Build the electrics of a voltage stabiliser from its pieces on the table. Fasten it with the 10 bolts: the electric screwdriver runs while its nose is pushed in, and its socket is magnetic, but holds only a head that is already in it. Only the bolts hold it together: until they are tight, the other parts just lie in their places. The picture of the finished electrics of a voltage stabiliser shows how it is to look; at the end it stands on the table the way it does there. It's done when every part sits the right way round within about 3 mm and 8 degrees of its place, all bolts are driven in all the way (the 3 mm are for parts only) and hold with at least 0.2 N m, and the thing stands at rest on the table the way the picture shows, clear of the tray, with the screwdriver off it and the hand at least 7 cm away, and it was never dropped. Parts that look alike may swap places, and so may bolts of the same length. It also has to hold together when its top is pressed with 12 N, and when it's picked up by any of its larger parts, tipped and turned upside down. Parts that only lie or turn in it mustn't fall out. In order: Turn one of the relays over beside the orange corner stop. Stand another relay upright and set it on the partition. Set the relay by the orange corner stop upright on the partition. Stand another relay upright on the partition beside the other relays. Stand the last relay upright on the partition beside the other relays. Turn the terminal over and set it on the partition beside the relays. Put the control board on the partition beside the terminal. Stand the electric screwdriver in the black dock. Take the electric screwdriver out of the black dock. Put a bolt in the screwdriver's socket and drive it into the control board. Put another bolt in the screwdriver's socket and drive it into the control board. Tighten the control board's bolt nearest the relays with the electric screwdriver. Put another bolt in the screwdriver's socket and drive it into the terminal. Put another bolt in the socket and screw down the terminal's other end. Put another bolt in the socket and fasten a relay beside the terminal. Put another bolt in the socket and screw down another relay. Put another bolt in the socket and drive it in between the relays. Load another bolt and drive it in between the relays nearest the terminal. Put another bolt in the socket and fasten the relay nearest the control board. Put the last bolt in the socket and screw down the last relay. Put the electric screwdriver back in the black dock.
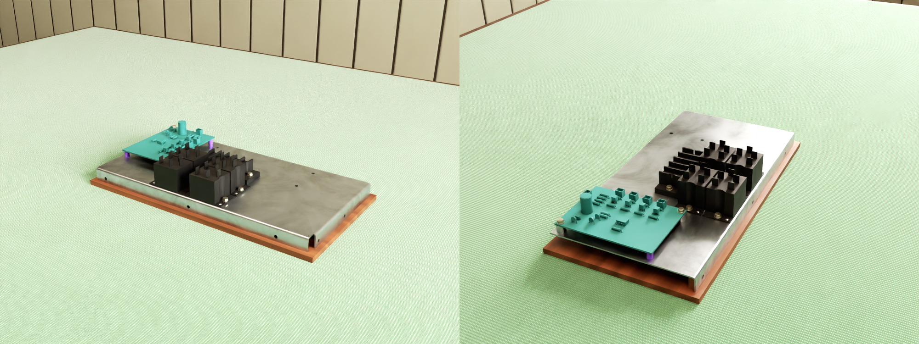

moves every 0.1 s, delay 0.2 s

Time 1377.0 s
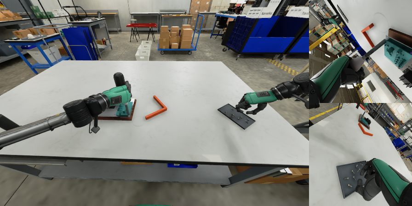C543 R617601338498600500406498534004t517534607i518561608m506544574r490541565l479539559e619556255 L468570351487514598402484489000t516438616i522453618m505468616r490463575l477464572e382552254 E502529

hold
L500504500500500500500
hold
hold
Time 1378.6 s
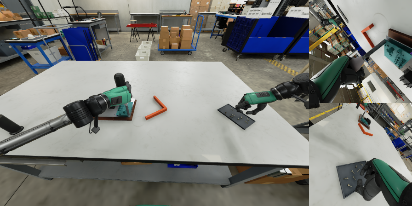C543 R618601338498600500406498534004t517534607i518561608m506544574r490541565l479539559e619556255 L468570352487514598402484490000t516438616i522453618m505468616r490463575l477464572e384559251 E502529

L500503500
L499500500
L500497500
L500494499
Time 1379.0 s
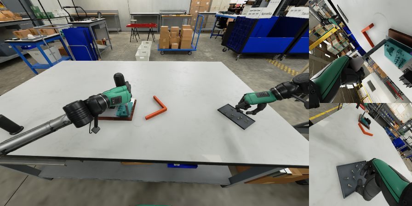C543 R617601338498600500406498534004t517534607i518561608m506544574r490541565l479539559e619556255 L468570352487514598402484489000t516438616i522453618m505468616r490463575l477464572e385561251 E502529

L500490499
L500482499
L500475498
L500474499
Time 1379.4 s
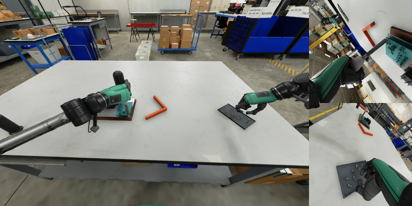C543 R618601338498600500406498534004t517534607i518561608m506544574r490541565l479539559e619556255 L468567351487513598402484489000t516438616i522453618m505468616r490463575l477464572e384560251 E502529

L498478504
L493487511499498500500
L487493520499497500500
L481495527500496500500
